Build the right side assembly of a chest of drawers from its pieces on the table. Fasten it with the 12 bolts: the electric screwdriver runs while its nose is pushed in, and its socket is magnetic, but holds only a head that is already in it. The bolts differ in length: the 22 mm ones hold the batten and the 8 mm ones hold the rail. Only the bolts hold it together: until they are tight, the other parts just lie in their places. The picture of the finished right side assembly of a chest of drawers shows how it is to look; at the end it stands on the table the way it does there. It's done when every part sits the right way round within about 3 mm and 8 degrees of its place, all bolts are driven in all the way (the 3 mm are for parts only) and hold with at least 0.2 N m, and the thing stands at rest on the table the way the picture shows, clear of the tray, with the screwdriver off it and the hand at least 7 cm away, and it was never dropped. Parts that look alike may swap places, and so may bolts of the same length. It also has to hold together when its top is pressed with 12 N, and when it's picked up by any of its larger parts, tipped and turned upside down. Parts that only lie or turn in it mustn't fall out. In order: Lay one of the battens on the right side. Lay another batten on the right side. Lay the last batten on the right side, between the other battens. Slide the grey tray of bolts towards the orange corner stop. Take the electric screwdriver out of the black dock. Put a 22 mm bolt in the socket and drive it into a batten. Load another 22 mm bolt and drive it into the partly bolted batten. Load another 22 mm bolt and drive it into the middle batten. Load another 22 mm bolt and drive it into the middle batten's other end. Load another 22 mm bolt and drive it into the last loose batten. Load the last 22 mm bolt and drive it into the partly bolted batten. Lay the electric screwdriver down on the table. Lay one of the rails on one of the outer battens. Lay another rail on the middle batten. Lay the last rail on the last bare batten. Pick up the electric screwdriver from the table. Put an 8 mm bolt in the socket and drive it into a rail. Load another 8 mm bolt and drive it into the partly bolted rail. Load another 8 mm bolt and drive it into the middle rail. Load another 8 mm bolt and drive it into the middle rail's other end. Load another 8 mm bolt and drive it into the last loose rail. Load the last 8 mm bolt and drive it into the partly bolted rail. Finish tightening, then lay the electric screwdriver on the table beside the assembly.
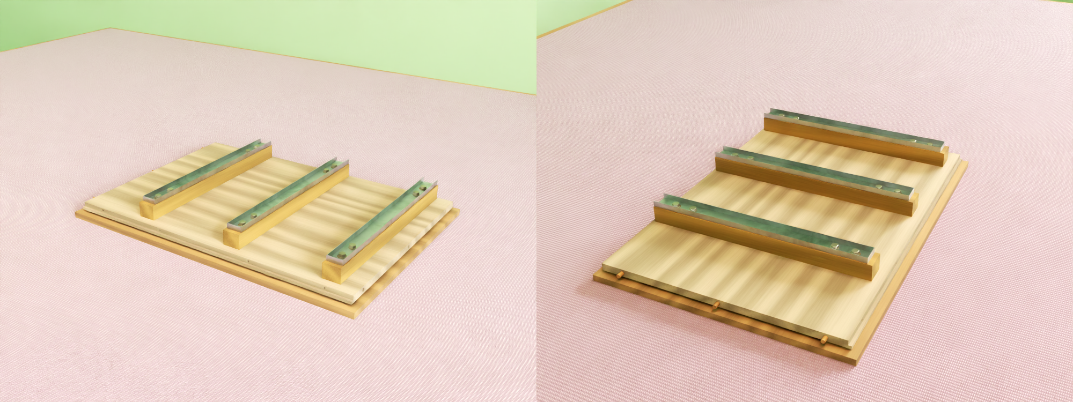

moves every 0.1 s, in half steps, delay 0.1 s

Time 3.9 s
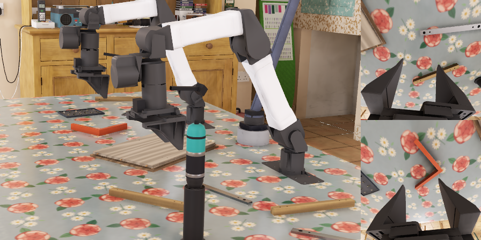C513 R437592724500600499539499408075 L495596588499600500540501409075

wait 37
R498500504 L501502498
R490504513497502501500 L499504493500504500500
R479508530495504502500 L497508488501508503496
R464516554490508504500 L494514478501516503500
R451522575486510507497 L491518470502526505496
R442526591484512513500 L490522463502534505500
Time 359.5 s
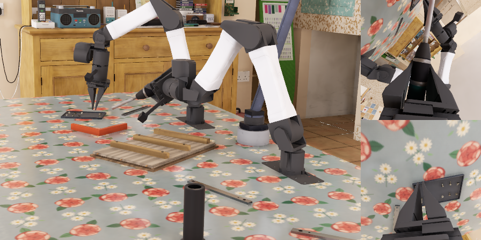C513 R425611760491600498400491499008 L480579720466494594458411480034

R518512595503516484500 L604444546516522559500
R520516580502514486500 L573448529516512550500
R520522556501508487500 L536458513513502536500
R513526536501504492500 L508472506510496524500
R509524519 L494476499508492517500
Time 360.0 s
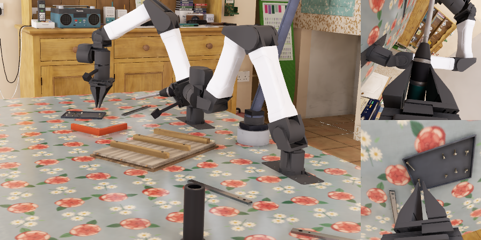C513 R427614777499600500401499512008 L498580730483489598475404485034

R504522510 L488476497
L489470495
L493466497509496515500
hold
hold
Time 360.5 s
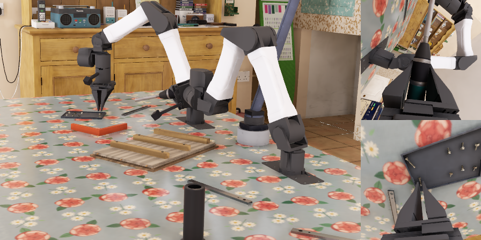C513 R428617779501600500401501513008 L497582731481490598476404485034

hold
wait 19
R503508503
R505516504
R505518504
hold
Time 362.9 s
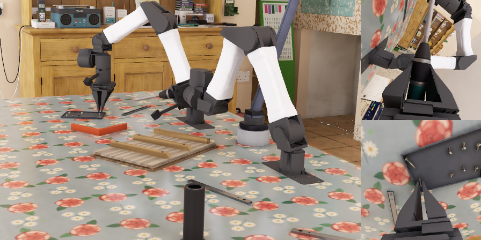C513 R428618779502600499401502513008 L497582731481489598476404485034

hold
hold
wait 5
R500508504
R501512503
R501514503
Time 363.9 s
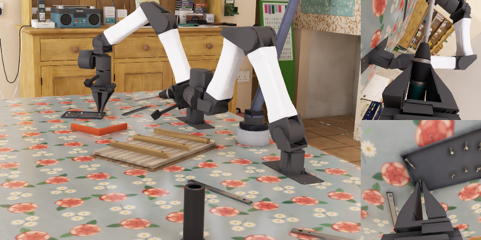C513 R428619779501600500401501513008 L497582731481489598476404485034

hold
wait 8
R498500504
hold
R498500504500500500497
hold
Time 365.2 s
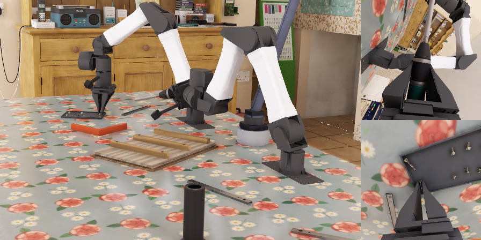C513 R428620779501600500401501513008 L497582731481489598476404485034

hold
hold
hold
R502500501501498498496
hold
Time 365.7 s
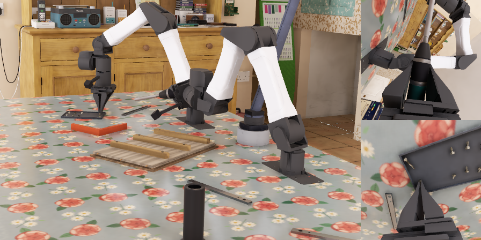C513 R428620780501600500401501513001 L497582731481489598476404485034

hold
R502502501501498498509
hold
R502502501501498498492
R500494500
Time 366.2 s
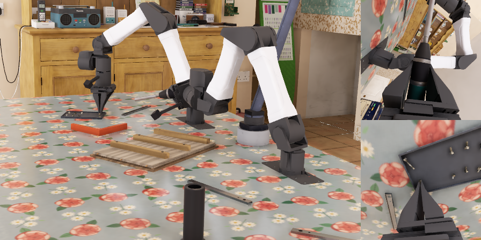C513 R428620779501600500401501513002 L497582731481489598476404485034

R499484497502498501500
R501472492502496501500
R505460483500492500500
R512456472497482501500
R522460459498470499500
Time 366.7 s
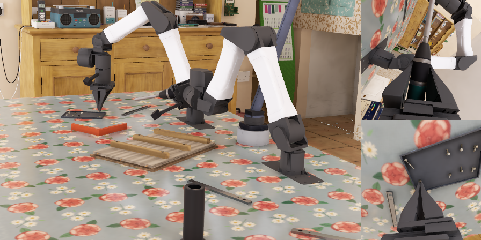C513 R427616778499600500401499511001 L497582731481489598476404485034

R531468448496460498500
R537474439496450500500
R540476437496446500500
R541476435495442502500
R538478436495440502500
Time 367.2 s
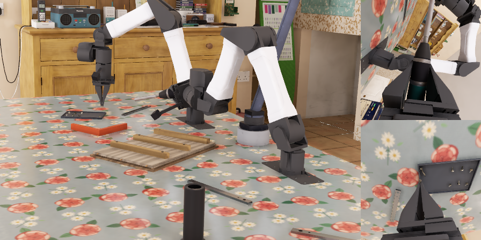C513 R432611769499600499401499487001 L497582731481489598476404485034

R538482440494440504500
R539484443496440505500
R542484446496440505500
R541484450496440505500
R539484454496440505500
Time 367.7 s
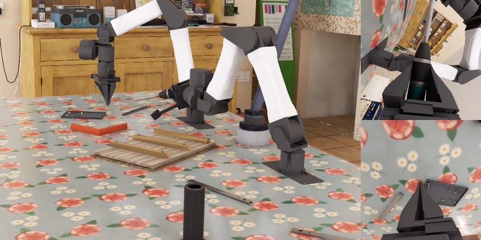C513 R438607758497600497411496454001 L497582731481489598476404485034

R540484456496440505500
R542484457496440505500
R546486459497440503500
R545488460497440503500
R549490462497440503500
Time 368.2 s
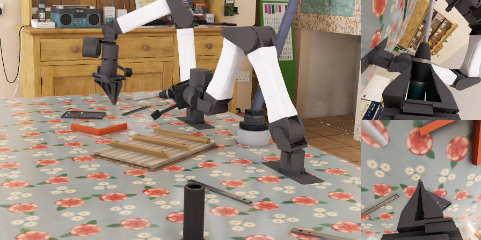C513 R445605749495600495432493427001 L497582731481489598476404485034

R550490465496442505500
R547486470497450503500
R545482476497460503500
R536480481
R531482487
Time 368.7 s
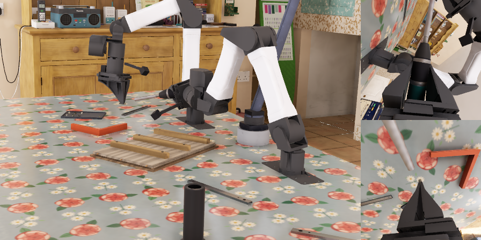C513 R452602743494599492457490410001 L497582731481489598476404485034

R523486492
hold
hold
hold
hold
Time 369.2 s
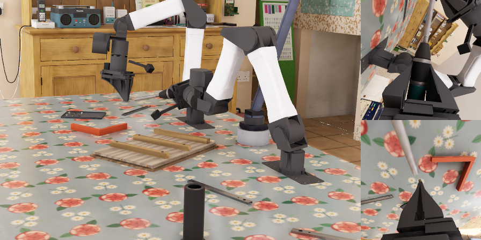C513 R455600742494599492460490409001 L497582731481489598476404485034

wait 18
R513498495
R522496494
R530496491
R534496493
R529492493
R523490492499502497500
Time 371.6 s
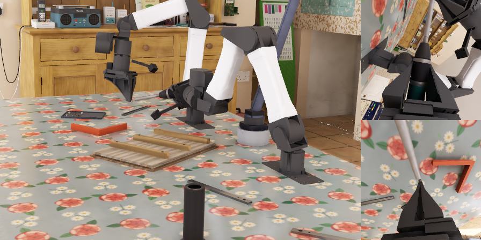C513 R458600741494599491462490408001 L497582731481489598476404485034

R516488494
R515488495
R514488497
R514488497
R514488497
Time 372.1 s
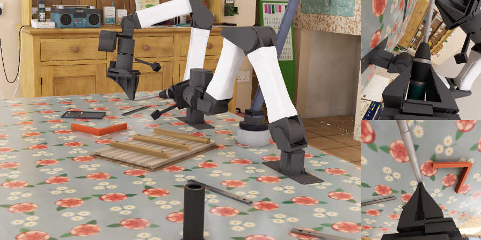C513 R460599741493599491462489408001 L497582731481489598476404485034

R514488497
hold
hold
hold
hold
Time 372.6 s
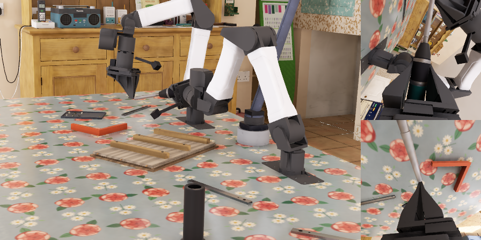C513 R460597741492599492462489408001 L497581731481489598478404485034

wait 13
R525494493498500480500 L490474493508494508500
R541492491495496461500 L479478489507486505500
R546494489495494446500 L475480487507484505500
R547492487494494437500
R546490489486496446500 L477480488507486505500
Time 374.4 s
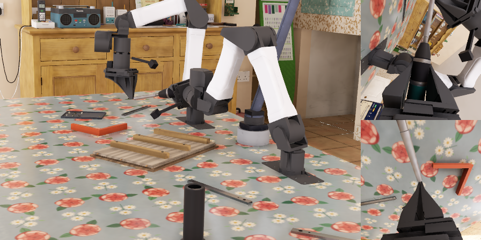C513 R460598740503600492461494408001 L497582730480489597478404485034

R548488490474500465500
R548484490460506481500
R546484489451508492500
R539482486445508501500
R534482482441508505500
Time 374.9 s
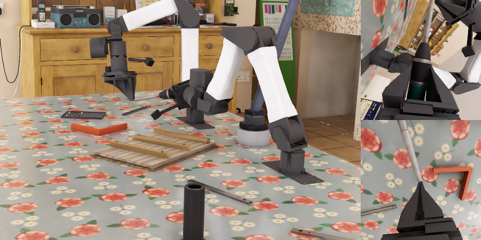C513 R461599741510597478457484411001 L497582731481490598477404486034

R530484480442506508500
R524484480446506510500
R524484480456502505500
hold
R526484480477496497500
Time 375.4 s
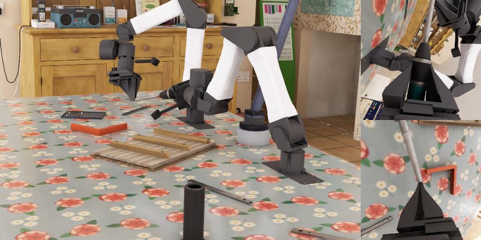C513 R461599740498588453454457422001 L497582731481490598476404486034

hold
hold
hold
hold
hold
hold
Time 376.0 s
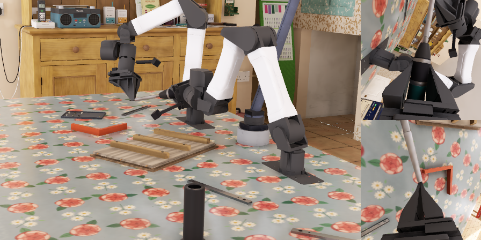C513 R461599740495586450456453423001 L497582731480490598477404485034

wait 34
R526486489492498488500 L481472490508488508500
R510492498497498497500 L492468494509494510500
R497496503499498502525 L501464498511498511500
R494498504500498504500 L501464498511500511500
hold
hold
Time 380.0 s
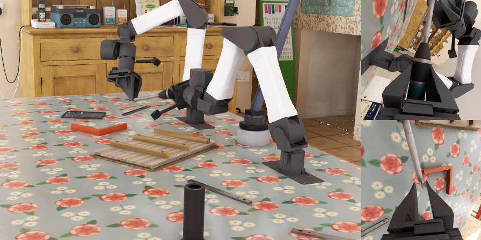C513 R461598740495586450457453423026 L497582731480490597477404485034

R497498501 L501466498511500511500
R502492505500500500500 L499466497
R504484506501500498500 L498468495
R502476505500496500500 L498468495511498511500
R496472498498492504500 L497466497
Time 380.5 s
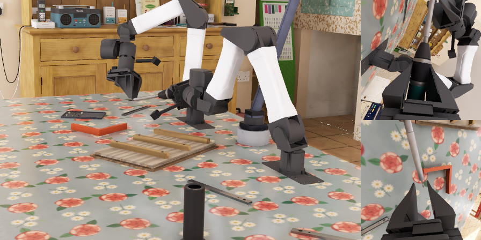C513 R460597741494586450457452423026 L496582730480490597477404485034

R488476488498484510500 L497458497511498509500
R477482473497478518500 L493452495512496503500
R469490454494472524500 L486444492511492494500
R461494438492470529500 L479438489512488483500
R454494428490468535500 L470434483512482472500
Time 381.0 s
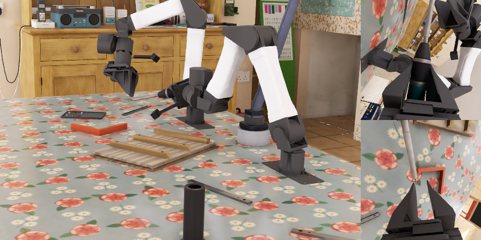C513 R458594737493586449469450419026 L496580730479490597474405484034

R453492421489468537500 L466438479511478463500
R457488417488468534500 L468438473513478460500
R467486414487466529500 L473436471514476458500
R488488417491466522500 L479436467514478456500
R510492420496464514500 L486438466513478453500
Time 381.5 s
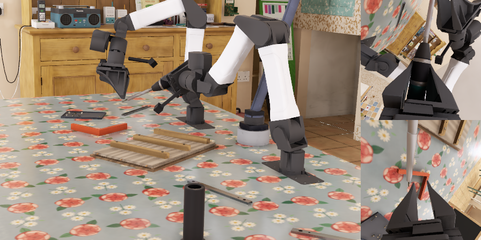C513 R452593724490582444496444418026 L491572726465494593456413477034

R533498427502462505500 L495446465512478451500
R550502434507460499500 L508454466511478448500
R559504443510458496500 L514460462511478448500
R569506449515458495500 L521464457512478446500
R573504457517458496500 L523464451512478446500
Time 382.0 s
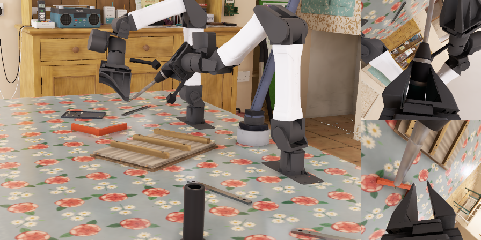C513 R459592709503582443519444419026 L492562720453501589436430467034

R576506460517458496503 L528464445512476446500
R576508465518462494500 L534466441514474447500
R579514462518466494493 L540468437514474447500
R577522452515470495500 L545476434512474446500
R573532442513474495488 L549482432509474447500
